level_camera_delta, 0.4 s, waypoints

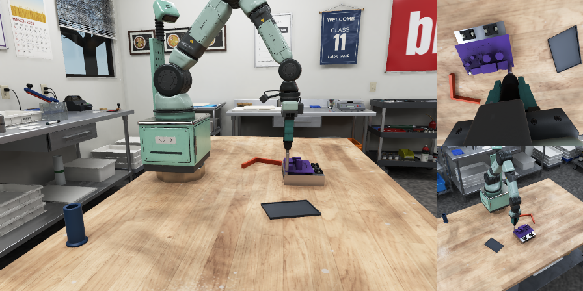R 239 193 989, 0 100 0, -16 0 -99, 33. Camera 372, 0 22 98, 100 2 0

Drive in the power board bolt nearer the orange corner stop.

R504462518500500500467
